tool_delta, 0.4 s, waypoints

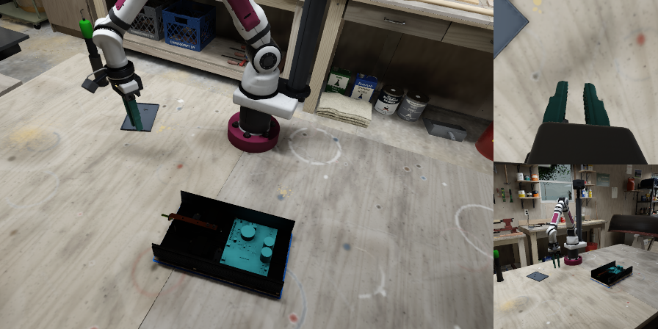R -261 562 676, 9 100 -4, 67 -9 -74, 17. Camera 1432, 6 72 69, 100 -8 0

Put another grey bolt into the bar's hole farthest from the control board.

R568369529506495532500
